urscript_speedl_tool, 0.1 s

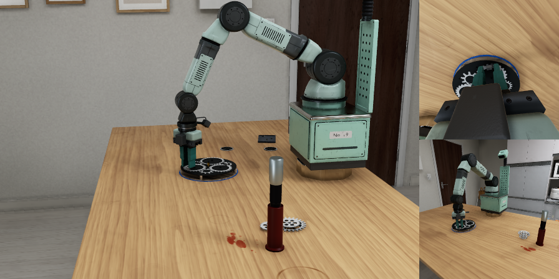R -86 544 1693, 0 100 0, -78 0 63, 22. Camera 594, 0 26 97, 100 2 0

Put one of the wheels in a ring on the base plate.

speedl(in_tool([-0.020, -0.001, -0.030, 0.00, 0.00, 0.00]), a=5)
rq_move(87)
